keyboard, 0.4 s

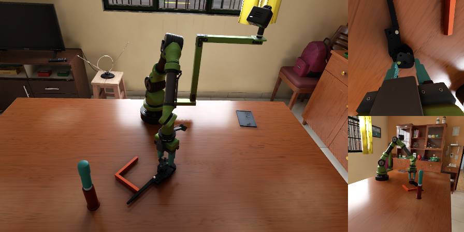R 1 732 650, -1 100 0, -78 -1 63, 47. Camera 797, 3 61 79, 100 -5 0

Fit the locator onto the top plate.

> d16 f20 s7 x10
